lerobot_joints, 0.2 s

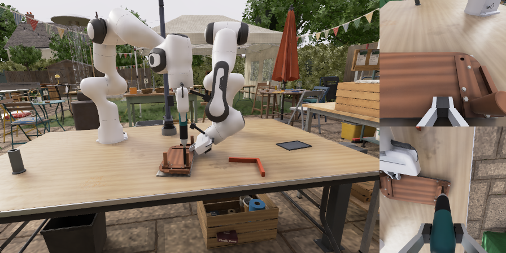R joints 30 24 9 102 -3 54 -47, 579 37 232, 0 2 -100, 100 -7 0, 31. L joints 11 28 9 142 88 54 13, 394 94 34, -21 -83 -52, -97 24 -1, 0. Camera 1301 -38 380, -96 13 -25, 14 99 -3
{"right_j1.pos": 29.6, "right_j2.pos": 23.7, "right_j3.pos": 8.6, "right_j4.pos": 101.5, "right_j5.pos": -3.3, "right_j6.pos": 54.5, "right_j7.pos": -46.7, "right_grip.pos": 39, "left_j1.pos": 11.3, "left_j2.pos": 27.5, "left_j3.pos": 9.5, "left_j4.pos": 141.8, "left_j5.pos": 87.9, "left_j6.pos": 53.9, "left_j7.pos": 12.9, "left_grip.pos": 0}

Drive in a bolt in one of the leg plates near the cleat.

{"right_j1.pos": 29.8, "right_j2.pos": 23.9, "right_j3.pos": 8.5, "right_j4.pos": 101.4, "right_j5.pos": -3.6, "right_j6.pos": 54.6, "right_j7.pos": -46.5, "right_grip.pos": 27, "left_j1.pos": 11.4, "left_j2.pos": 28.4, "left_j3.pos": 9.5, "left_j4.pos": 141.5, "left_j5.pos": 88.2, "left_j6.pos": 53.4, "left_j7.pos": 12.5, "left_grip.pos": 0}
